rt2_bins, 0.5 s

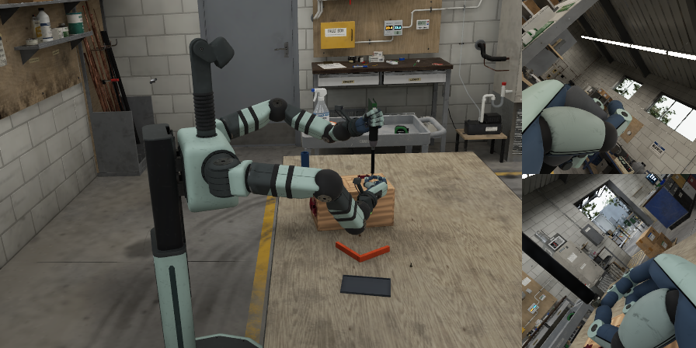R 610 -62 238, 11 97 19, 99 -12 1, 0, tips 15 33 89, 16 44 91, 6 38 52, -8 36 47. L 597 -113 464, -25 -92 30, -96 18 -23, 0, tips 33 -53 86, 17 -30 64, 5 -28 61, -8 -26 55. Base. Camera -135 -1635 892, 20 92 -34, 97 -23 -5

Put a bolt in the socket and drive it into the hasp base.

0 129 128 130 144 114 124 255 128 128 128 128 128 128 128 128 128 128 128 128 128 128 128 128 128 128 255 128 128 128 127 127 128 128 128 128 128 128 128 128 128 128
